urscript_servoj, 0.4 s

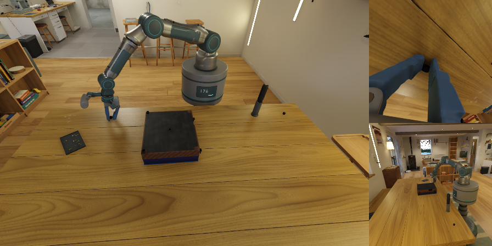R joints 63 66 69 -2 33 99, 360 -647 772, 6 -17 -98, 34 -92 18, 16. Torso joints 208. Base. Camera 1202 -250 1467, -74 7 -67, 7 100 2
servoj([1.0932, 1.1589, 1.2122, -0.0378, 0.5826, 1.7205])
rq_move(209)
set_torso([0.208])
set_base([0.000, 0.000, 0.0000])

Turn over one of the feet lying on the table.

servoj([1.1636, 1.1448, 1.2317, 0.3180, 0.5918, 1.4132])
rq_move(222)
set_base([0.000, 0.000, 0.0004])
